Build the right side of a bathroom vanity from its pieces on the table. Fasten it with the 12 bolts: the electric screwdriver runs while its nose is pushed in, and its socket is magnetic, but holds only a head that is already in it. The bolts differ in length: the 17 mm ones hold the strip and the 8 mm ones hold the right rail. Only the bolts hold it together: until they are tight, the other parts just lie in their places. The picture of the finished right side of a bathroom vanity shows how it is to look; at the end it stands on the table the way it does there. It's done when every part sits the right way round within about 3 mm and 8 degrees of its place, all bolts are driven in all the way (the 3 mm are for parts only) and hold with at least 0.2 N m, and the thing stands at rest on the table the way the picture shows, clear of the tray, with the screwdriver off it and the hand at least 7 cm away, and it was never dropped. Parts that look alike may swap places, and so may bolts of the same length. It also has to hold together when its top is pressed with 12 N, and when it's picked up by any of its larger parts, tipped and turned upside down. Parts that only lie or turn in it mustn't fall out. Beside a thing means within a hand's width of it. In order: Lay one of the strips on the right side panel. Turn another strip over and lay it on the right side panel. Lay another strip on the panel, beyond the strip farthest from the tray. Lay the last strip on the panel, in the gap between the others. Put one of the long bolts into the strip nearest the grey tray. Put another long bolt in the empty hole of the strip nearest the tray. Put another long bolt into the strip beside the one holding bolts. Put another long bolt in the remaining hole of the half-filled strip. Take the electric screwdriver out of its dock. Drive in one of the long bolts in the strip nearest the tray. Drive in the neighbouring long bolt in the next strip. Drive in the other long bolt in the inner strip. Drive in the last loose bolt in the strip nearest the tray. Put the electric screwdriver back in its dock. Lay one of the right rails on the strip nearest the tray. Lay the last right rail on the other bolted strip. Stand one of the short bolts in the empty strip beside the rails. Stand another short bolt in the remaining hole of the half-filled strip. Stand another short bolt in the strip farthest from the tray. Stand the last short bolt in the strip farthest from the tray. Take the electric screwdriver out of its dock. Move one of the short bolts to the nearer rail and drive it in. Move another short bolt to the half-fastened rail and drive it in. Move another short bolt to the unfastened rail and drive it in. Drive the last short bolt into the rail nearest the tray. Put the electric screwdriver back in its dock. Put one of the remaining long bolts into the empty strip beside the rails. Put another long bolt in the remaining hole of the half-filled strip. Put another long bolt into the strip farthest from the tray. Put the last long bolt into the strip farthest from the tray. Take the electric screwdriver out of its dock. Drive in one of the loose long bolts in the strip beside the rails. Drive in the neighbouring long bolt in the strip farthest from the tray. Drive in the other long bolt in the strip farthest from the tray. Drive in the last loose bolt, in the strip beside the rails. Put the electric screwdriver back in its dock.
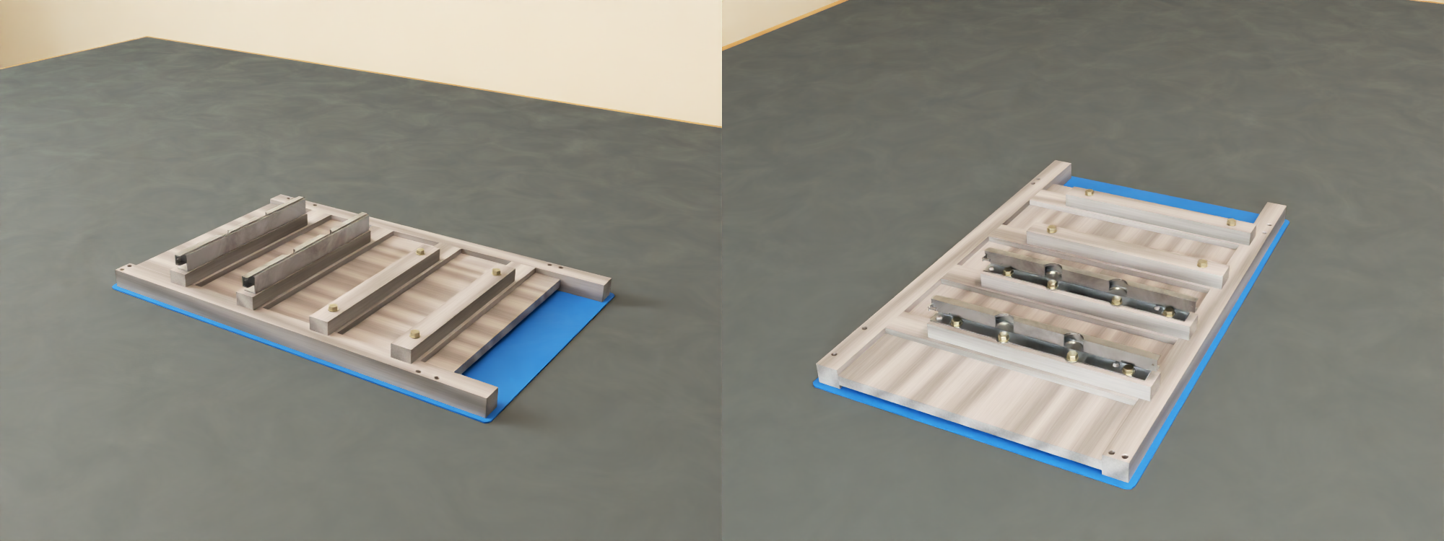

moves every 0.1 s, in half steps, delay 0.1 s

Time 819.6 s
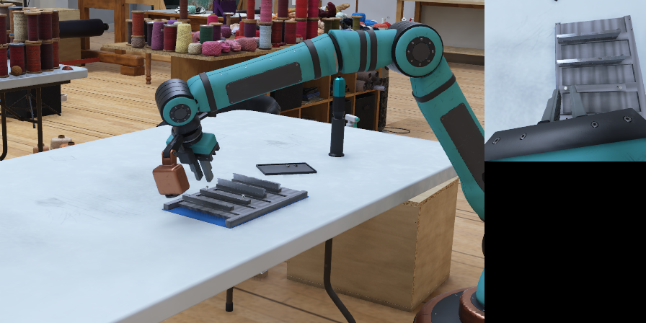C514 R480627711526586544589497454018

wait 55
R504488503498502502500
R509474507495508503500
R523470524489522508500
R542478543480542515500
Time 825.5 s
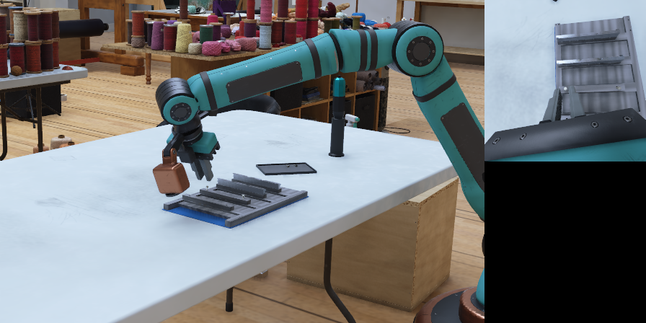C514 R480626711526586543588497453015

R558492561470558524500
R568500573467570530500
R571506579468576536500
R573508581470578538500
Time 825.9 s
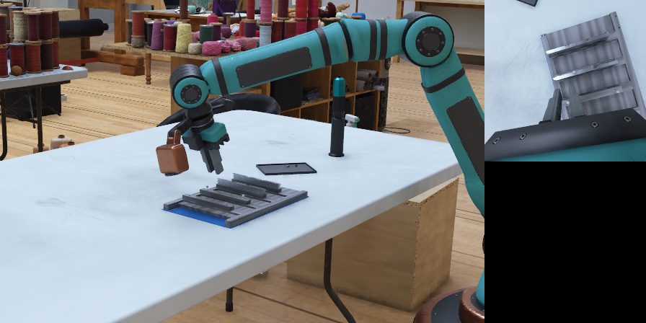C514 R487624720526593525573498432015

R571510583476580543500
R568508585479580545500
R568506589485580548500
R566506590489578549503
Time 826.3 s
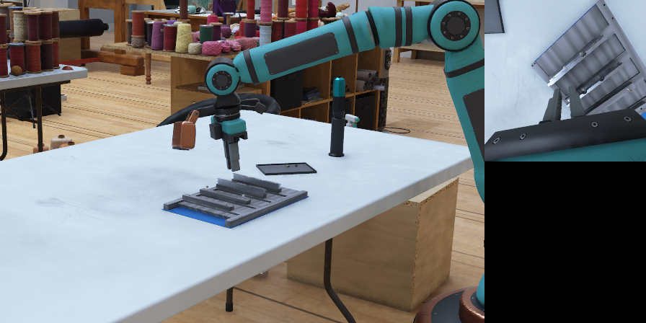C514 R498626732511599503538498408015

R567504595495578550500
R567504597501578549496
R568504599507578550500
R570502603513578548500
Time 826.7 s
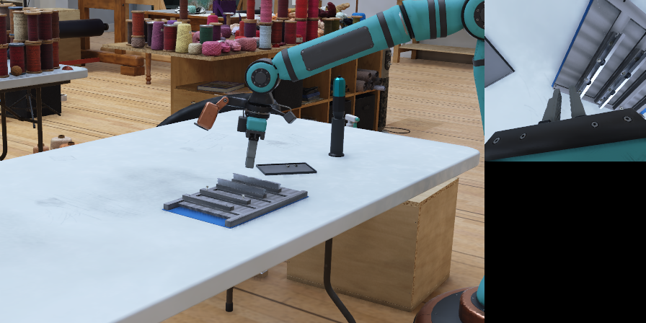C514 R507628747484599499497498400014

R570502603517578547500
R569502605522576544500
R568502603526574540500
R566502599529570537503
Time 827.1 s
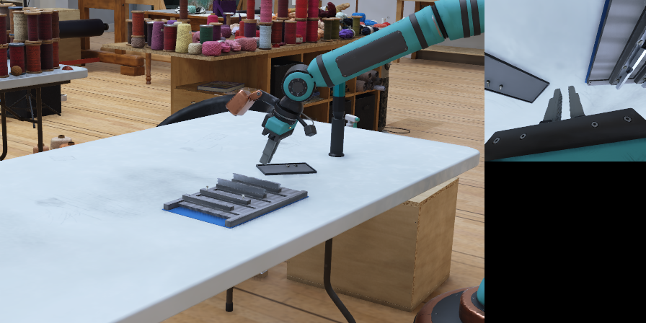C514 R518629763464591517455499411014

R565498594532568533500
R568498591532566527496
R568496591535566525500
R566504587537562522500
